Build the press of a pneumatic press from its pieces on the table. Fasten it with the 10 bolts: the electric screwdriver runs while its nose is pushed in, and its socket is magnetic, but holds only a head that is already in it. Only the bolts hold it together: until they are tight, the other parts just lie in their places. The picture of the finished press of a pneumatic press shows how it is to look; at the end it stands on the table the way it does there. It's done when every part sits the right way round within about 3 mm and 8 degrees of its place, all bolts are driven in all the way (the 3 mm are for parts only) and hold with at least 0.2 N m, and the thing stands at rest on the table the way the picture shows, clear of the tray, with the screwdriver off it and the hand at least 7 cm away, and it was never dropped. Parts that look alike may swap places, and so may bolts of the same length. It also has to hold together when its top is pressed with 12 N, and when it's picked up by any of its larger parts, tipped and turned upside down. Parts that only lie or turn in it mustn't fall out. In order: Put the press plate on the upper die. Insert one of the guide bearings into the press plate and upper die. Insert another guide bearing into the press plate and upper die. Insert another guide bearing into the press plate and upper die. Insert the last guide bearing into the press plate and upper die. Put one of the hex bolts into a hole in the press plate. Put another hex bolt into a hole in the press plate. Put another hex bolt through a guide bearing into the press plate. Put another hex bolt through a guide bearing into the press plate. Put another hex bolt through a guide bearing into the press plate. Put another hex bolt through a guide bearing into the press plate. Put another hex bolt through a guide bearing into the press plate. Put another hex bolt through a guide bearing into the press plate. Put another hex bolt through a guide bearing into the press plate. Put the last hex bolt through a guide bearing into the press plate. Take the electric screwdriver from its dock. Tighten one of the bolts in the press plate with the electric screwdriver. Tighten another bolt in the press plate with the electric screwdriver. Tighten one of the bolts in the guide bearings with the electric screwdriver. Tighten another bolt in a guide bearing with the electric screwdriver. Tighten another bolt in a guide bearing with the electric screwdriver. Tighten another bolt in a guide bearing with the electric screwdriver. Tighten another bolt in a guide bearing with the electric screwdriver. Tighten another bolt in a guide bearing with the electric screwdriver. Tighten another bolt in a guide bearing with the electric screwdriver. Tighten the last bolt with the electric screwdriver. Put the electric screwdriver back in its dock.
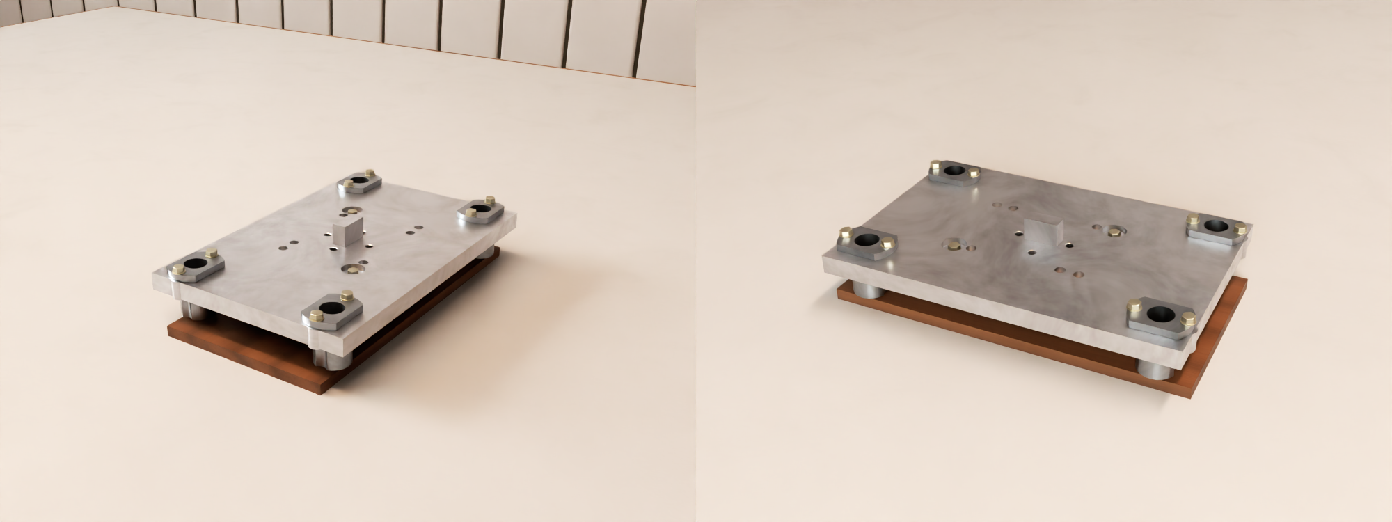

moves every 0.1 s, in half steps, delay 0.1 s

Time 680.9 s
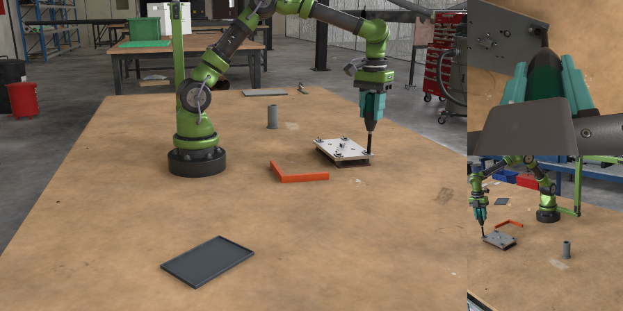C518 R595575550501600500564500423034e520496562

hold
hold
hold
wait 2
R500496500
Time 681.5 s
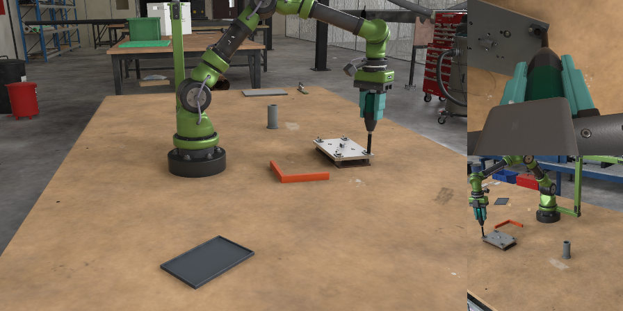C518 R595575550501600501563500422034e520496562

R503476501
R503476501
hold
hold
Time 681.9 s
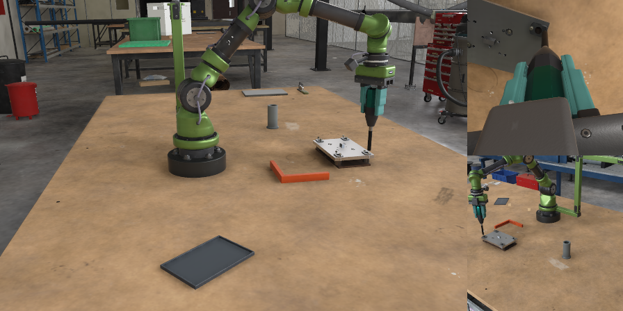C518 R595572550501600501563500422034e520496562

hold
hold
hold
hold
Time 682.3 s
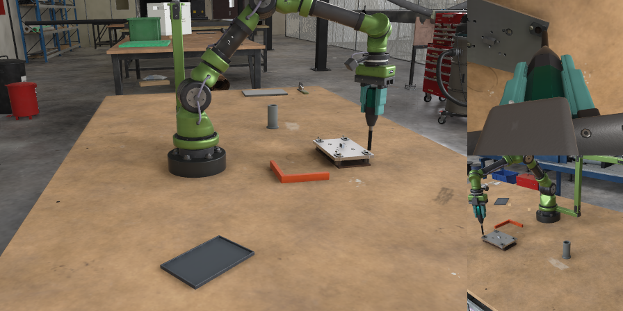C518 R595571550501600501563500422034e520496562

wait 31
R499494498
R497492499
R491492499
R482494498
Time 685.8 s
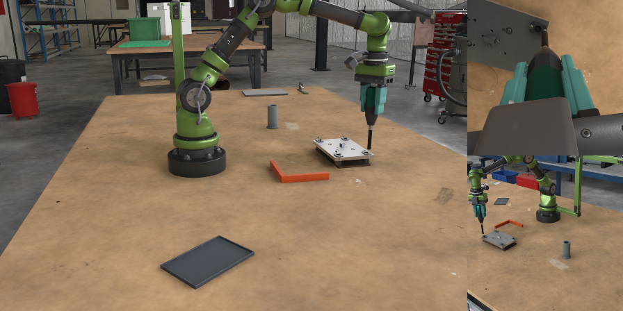C518 R595570550500600501563500422034e520496562

R473494496
R460494492
R451494491
R448496493
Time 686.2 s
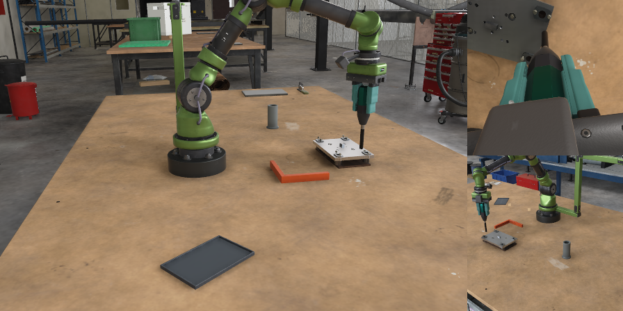C518 R588570548501600501563500422034e514492561

R453496495
R461498494
R467500494
R474500493
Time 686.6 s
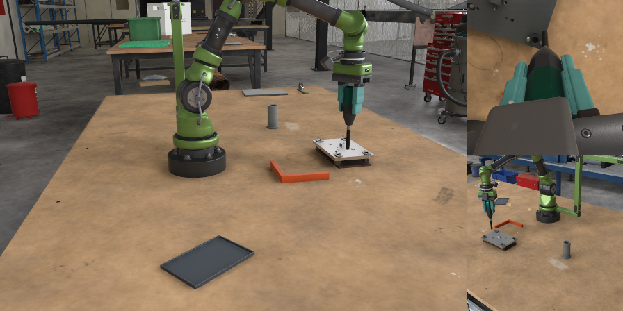C518 R578570547501600501563500422034e506487560

R481500495
R486502497
R490504497
R495506498
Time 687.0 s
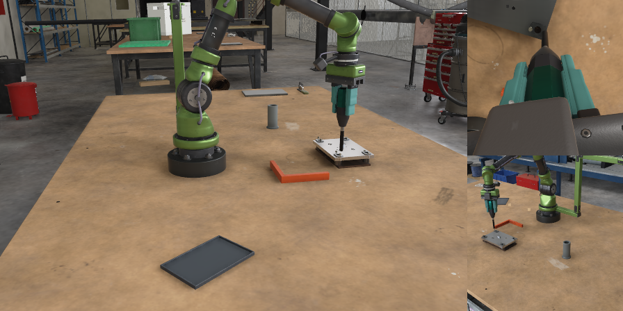C518 R574570546501600501563500422034e502485559

R497506499
R500504500
R500504500
hold
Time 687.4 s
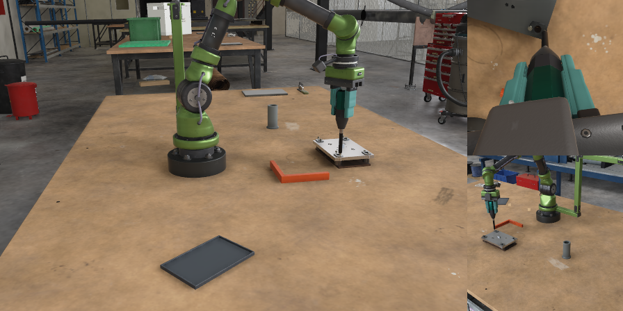C518 R574572546501600500563500422034e502485559

R500502500
R500504500
R500508500
R498512501
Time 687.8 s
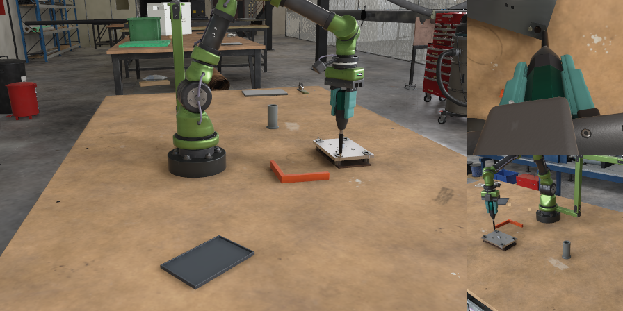C518 R574572546501600501563500422034e502485559

R498514501
R498514501
R497516499
R498512501
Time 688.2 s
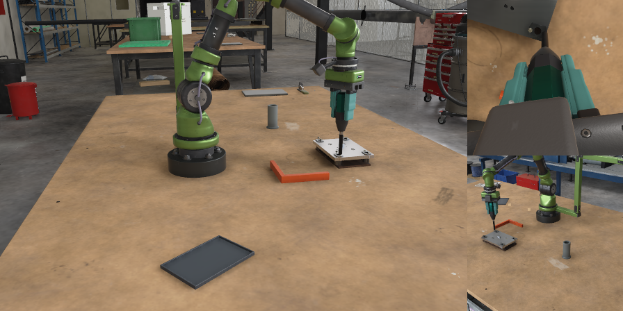C518 R574574546501600501563500422034e503485559

R498512501
hold
R498512501
hold
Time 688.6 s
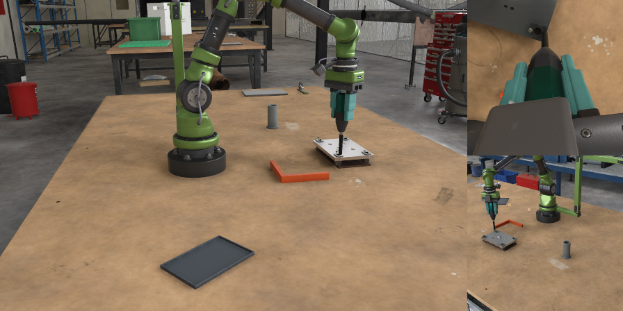C518 R574574546501600501563500422034e503485559

hold
hold
hold
hold
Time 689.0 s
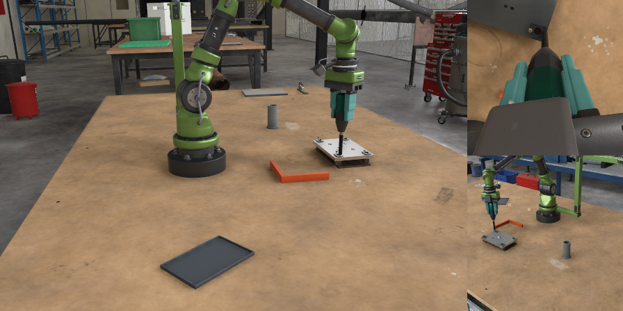C518 R574574546501600501563500422034e503485559

hold
hold
hold
hold
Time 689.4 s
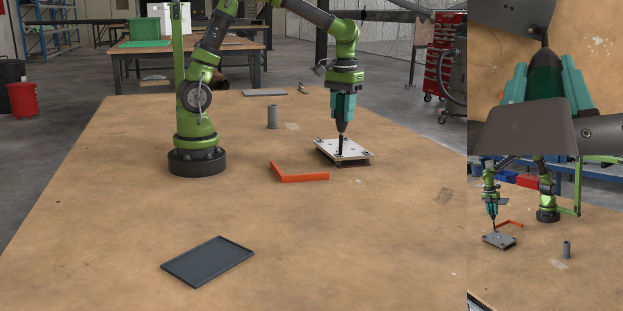C518 R574574546501600501563500422034e503485559

R498510501
hold
R498510501
hold
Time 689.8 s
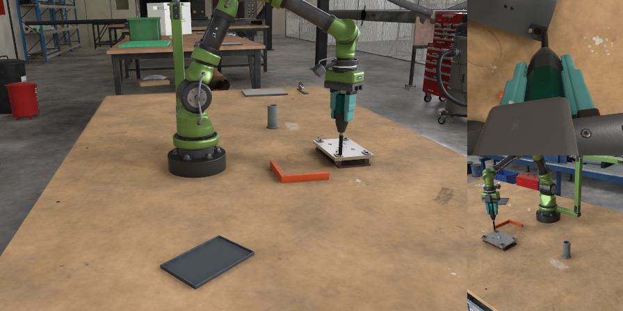C518 R574574546501600501563500422034e503485559

R498510501
hold
R498510501
hold
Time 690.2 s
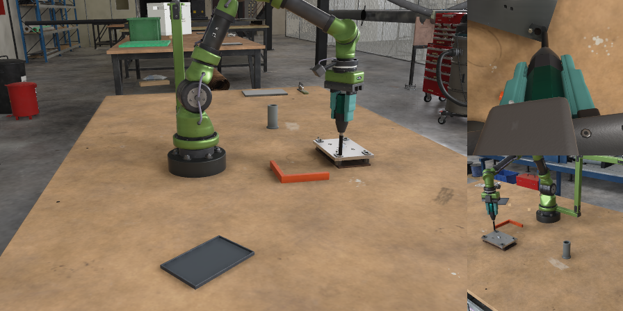C518 R574574546501600501563500422034e503485559

hold
hold
R497510499
hold
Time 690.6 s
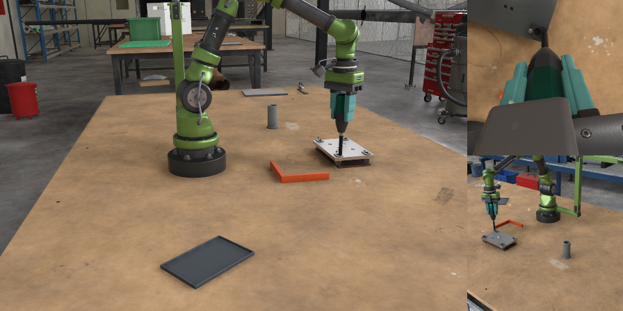C518 R574574546501600501563500422034e503485559

R498512501
hold
hold
R498512501
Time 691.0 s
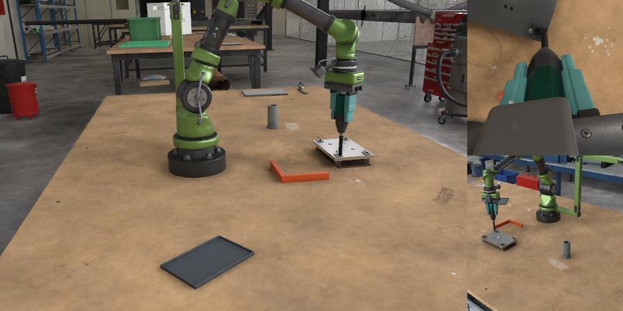C518 R574575546501600501563500422034e503485559

hold
R499512503
hold
hold
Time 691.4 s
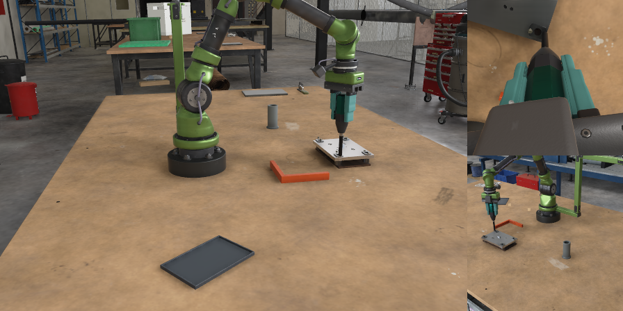C518 R574575546501600500563500422034e503486559

hold
hold
hold
hold
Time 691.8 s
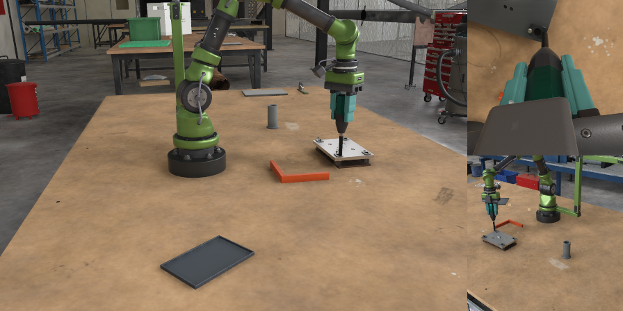C518 R574575546501600500564500423034e503486559

hold
hold
R501506502
R505488502
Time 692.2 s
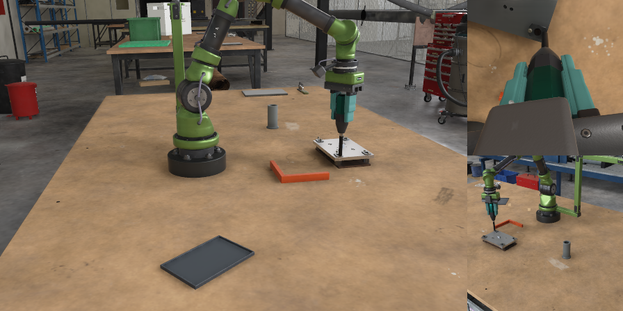C518 R574575546501600500563500422034e503486559

R508474503
R507482502
hold
R500496500
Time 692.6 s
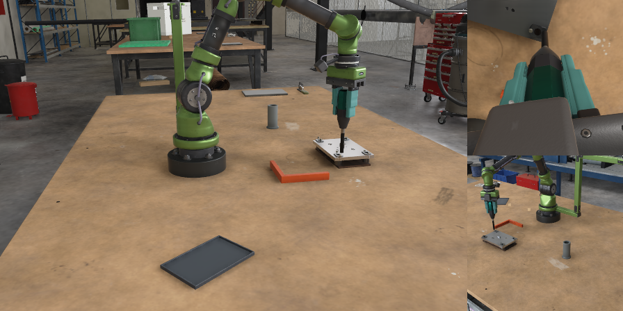C518 R575572546500600501563500422034e503485559

hold
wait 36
R500496500
R503492501
R499490509
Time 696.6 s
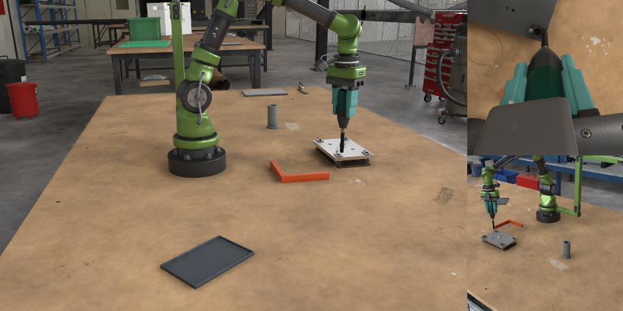C518 R575571546500600501563500422034e503485559

R493492516
R492496518
R492498518
R493500516
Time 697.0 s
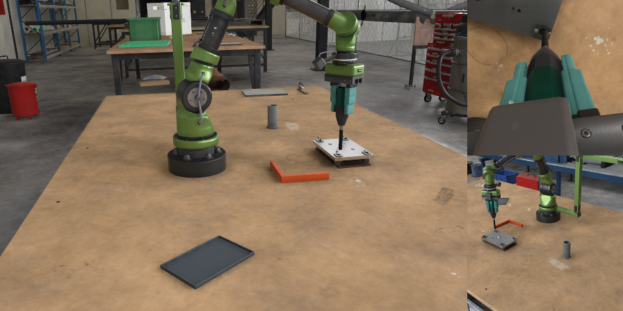C518 R574570549501600501563500422034e501485559

R494502511
R497504508
R500506504
R499506503
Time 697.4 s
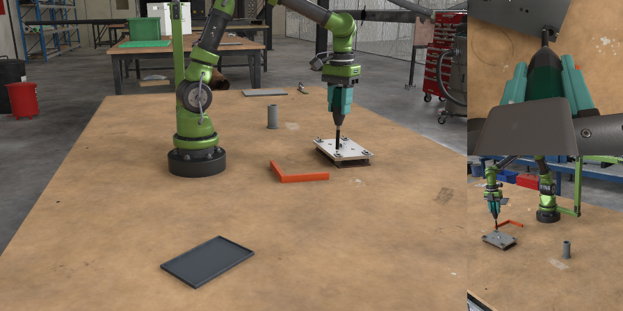C518 R573571551501600500563500422034e500484560

R500502500
R500502500
R502502499
R500502500
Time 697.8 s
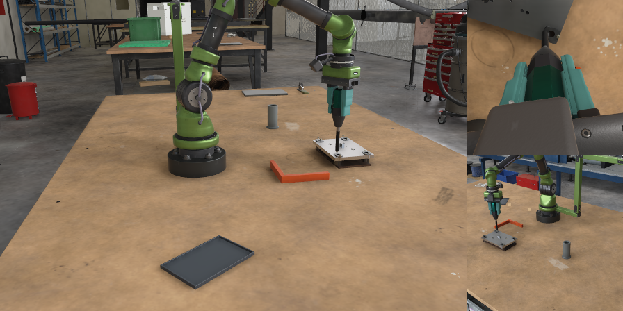C518 R573572552501600501563500422034e501485560

R498504501
R498508501
R498512501
R497514499
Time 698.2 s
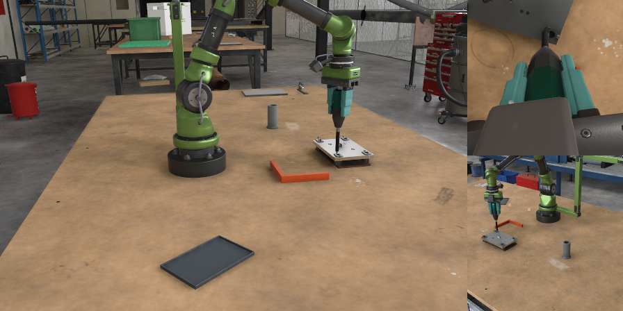C518 R573572552501600501563500422034e501485560

R496514500
R496512501
hold
hold
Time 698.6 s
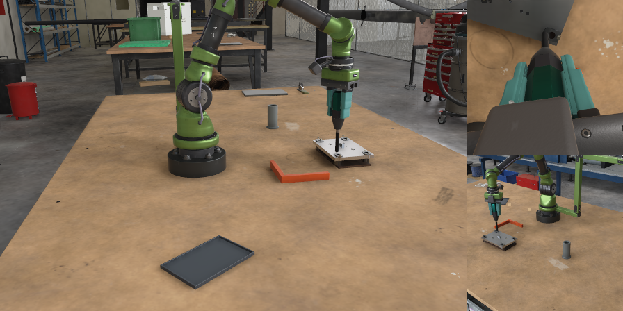C518 R573574552501600501563500422034e501485560

hold
hold
hold
hold
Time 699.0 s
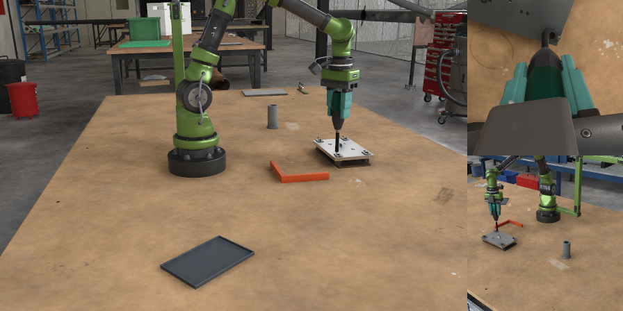C518 R573574552501600500563500422034e501485560

hold
hold
hold
hold
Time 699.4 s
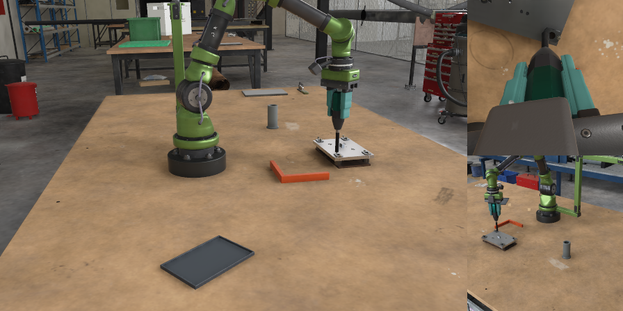C518 R573574552501600500563500422034e501485560

hold
hold
hold
hold
